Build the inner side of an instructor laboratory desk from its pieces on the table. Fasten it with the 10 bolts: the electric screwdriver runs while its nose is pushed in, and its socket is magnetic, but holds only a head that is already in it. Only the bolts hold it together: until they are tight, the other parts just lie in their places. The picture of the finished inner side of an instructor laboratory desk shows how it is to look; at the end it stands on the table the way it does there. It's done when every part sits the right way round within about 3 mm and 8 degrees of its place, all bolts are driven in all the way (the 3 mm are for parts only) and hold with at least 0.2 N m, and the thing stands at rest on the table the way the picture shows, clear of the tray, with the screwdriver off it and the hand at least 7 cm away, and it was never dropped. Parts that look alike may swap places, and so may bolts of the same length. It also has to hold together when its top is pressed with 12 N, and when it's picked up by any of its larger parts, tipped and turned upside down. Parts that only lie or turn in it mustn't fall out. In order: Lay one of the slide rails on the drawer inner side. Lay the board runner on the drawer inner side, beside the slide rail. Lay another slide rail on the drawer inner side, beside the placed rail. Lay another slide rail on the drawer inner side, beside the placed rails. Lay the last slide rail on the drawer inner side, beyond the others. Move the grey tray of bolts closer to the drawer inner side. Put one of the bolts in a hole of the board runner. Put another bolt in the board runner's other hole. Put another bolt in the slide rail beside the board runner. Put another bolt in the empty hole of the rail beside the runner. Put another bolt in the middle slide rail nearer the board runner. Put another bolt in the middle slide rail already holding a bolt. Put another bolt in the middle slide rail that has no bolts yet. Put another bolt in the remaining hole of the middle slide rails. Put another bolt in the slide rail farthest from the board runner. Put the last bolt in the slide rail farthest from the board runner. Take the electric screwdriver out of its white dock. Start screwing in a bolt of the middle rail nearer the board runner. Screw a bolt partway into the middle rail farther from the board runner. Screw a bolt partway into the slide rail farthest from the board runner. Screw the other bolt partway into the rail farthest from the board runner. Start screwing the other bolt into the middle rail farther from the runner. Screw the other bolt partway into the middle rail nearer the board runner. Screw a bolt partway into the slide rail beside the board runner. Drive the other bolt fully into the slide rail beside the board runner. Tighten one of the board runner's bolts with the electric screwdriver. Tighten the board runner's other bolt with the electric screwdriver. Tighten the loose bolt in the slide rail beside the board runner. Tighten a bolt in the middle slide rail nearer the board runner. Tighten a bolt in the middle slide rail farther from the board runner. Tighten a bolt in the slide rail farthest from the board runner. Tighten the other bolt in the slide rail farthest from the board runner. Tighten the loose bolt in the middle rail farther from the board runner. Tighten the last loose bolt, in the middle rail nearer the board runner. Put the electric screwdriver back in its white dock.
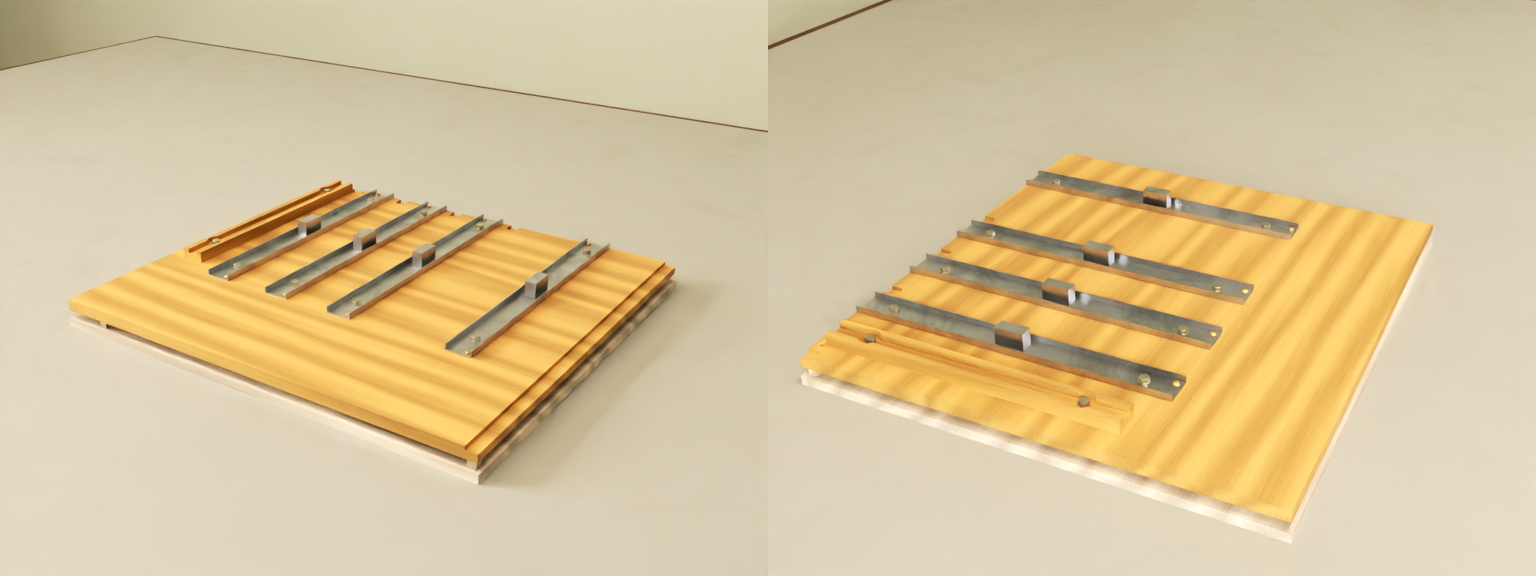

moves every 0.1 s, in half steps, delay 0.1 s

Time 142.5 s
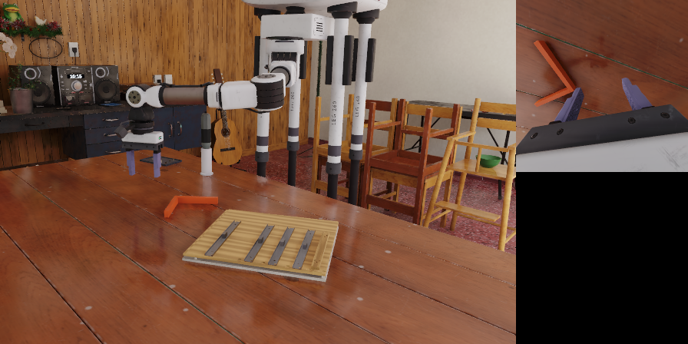C516 R414590561500600500406500533070e502526548

R475498604500552500500
R487500606502550499504e461498511
R495498605500548500500
R500496607500548500504
R501496609502548499500e458498514
